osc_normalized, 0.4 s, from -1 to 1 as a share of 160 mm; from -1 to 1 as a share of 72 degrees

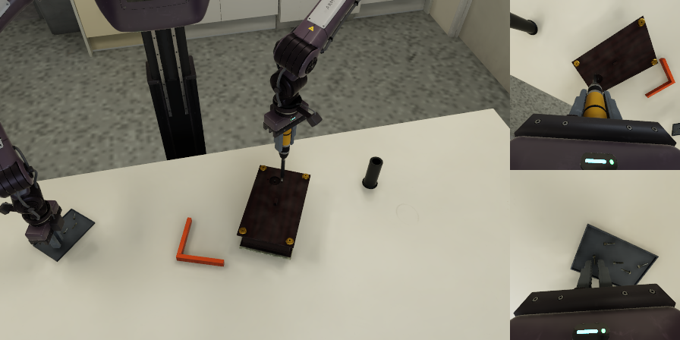R 417 -384 25, 0 0 -100, -97 25 0, 11. L 388 269 244, 0 0 -100, 46 -89 0, 30. Base. Camera 1161 30 1100, -63 13 -77, 21 98 -1

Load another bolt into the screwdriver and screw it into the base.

[0.000, 0.000, 0.000, 0.000, 0.000, 0.000, 0.80, 0.001, -0.004, -0.021, 0.000, 0.000, 0.000, 1.00, 0.000, 0.000, 0.000]
